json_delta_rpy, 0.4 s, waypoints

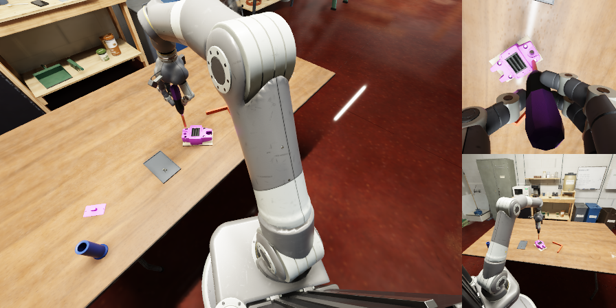R 649 228 228, 11 2 -99, 69 71 9, 22, tips 0 -24 173, 30 10 175, 0 21 178, -30 99 175. Base. Camera 14 144 722, 55 -11 -82, -19 -98 0

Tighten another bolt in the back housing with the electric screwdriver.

{"arm": {"position": {"x": -14.1, "y": -4.9, "z": -11.1}, "rotation": {"roll": 0.1, "pitch": 0.1, "yaw": 0.1}, "grip": 0.04, "thumb": {"thumb_x": 0.0, "thumb_y": 21.3, "thumb_z": -8.6}, "index": {"index_x": 0.0, "index_y": -11.0, "index_z": -5.3}, "middle": {"middle_x": 0.0, "middle_y": -23.8, "middle_z": -10.2}, "ring": {"ring_x": 0.0, "ring_y": -0.2, "ring_z": 0.1}}, "base": {"forward": 0.2, "left": 0.0, "turn_left": 0.0}}
